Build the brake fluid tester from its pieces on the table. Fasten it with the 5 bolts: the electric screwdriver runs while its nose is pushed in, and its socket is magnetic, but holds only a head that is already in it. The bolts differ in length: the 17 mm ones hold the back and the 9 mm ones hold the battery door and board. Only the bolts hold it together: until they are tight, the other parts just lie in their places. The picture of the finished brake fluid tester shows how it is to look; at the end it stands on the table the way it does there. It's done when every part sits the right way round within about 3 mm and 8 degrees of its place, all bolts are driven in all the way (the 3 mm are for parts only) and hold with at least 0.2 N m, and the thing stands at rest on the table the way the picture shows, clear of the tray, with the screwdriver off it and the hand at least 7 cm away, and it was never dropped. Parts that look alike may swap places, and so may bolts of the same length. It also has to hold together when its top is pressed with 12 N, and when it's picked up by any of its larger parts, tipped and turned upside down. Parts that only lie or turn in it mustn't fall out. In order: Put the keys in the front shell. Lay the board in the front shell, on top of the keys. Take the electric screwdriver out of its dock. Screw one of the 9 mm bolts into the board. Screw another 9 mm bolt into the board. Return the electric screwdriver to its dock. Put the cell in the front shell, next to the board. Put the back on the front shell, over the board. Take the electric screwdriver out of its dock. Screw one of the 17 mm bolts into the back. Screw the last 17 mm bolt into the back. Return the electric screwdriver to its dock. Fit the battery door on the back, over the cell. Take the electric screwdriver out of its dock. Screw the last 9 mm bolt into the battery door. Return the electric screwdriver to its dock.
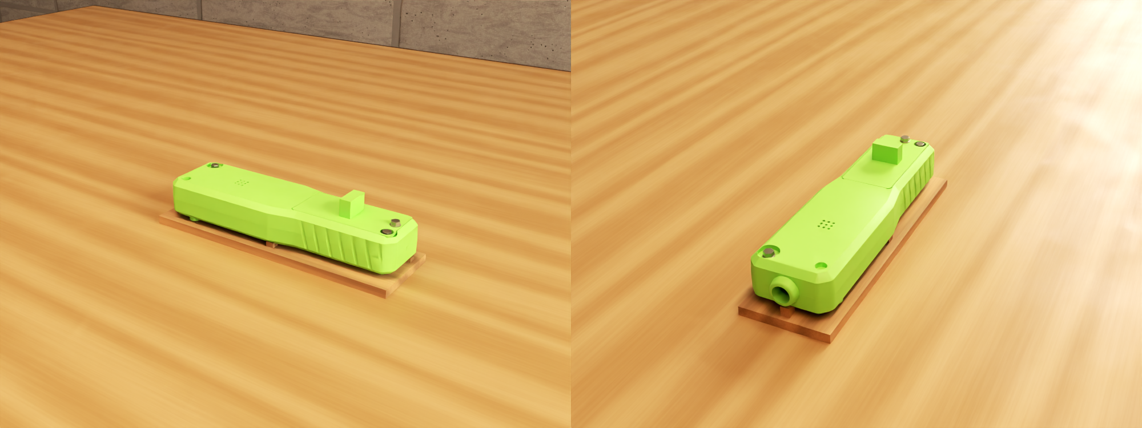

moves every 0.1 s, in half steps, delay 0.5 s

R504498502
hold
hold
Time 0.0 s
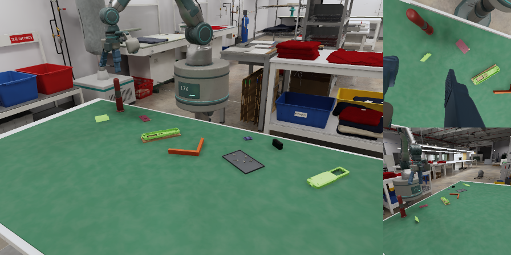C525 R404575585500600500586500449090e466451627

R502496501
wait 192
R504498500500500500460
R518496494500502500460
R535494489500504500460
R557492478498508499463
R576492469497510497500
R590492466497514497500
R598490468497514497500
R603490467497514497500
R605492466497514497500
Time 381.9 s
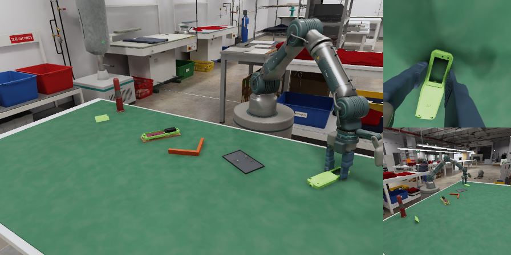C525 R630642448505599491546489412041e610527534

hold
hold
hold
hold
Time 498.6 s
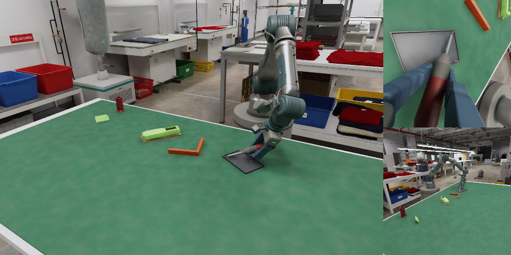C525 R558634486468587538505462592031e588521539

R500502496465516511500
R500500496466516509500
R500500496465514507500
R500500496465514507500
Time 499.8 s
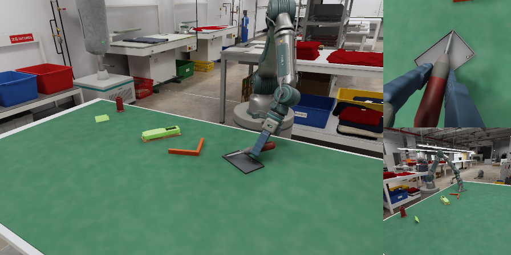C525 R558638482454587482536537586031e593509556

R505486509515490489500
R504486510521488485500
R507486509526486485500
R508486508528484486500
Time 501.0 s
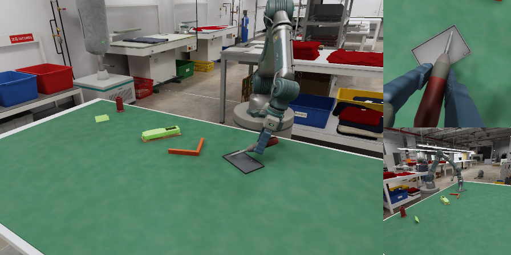C525 R562633484472596501526506596031e589510555

R499494502
hold
hold
hold
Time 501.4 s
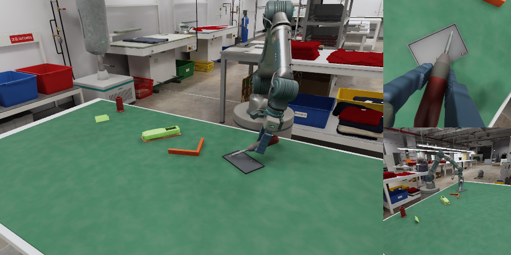C525 R563631484476597510521495598031e588511552

hold
hold
hold
hold
hold
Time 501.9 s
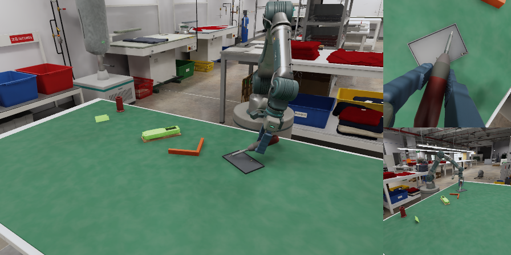C525 R563631484476597511520494598031e588511552

hold
hold
hold
hold
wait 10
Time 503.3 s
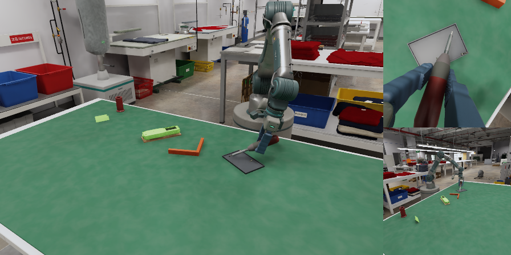C525 R563631484476597511520494598031e588511552

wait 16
R499486502
R497470501
R488448503499504497500
R473432508498508495500
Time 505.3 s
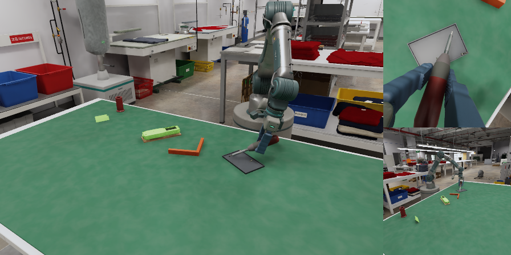C525 R563631484476597511520494598031e588511552

R447432512495516487500
R423446518493524482500
R404462522490528478500
R399470524490530478500
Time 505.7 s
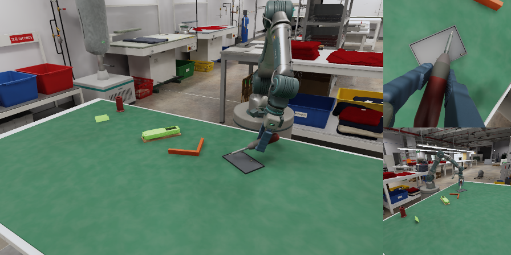C525 R562626484477597511521494598031e588510555

R400472527487530479500
R399476529487530479500
R396478530486530481500
R394480531486530481500
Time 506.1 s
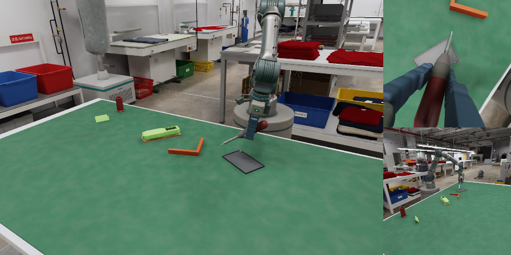C525 R548616487490599509535495594031e581508561

R395478534485528483500
R394476536483528484500
R397478539482528486500
R398482542482528486500
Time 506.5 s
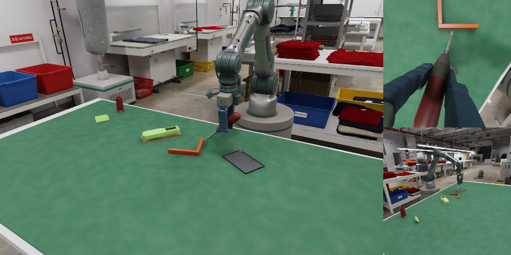C525 R527611492507600500553496585031e570508565

R399484544482528486500
R401484545481528488500
R404484548481528488500
R404484547481528490500
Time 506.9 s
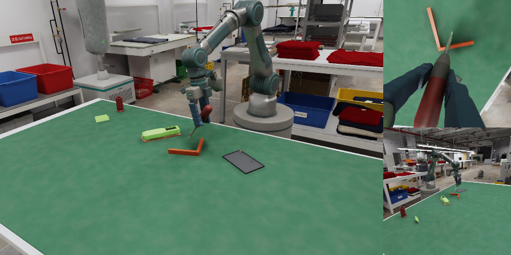C525 R505608499518597486569498573031e558511569

R405482549478530491500
R407484556478530491500
R407484561477528493500
R407488561477528493500
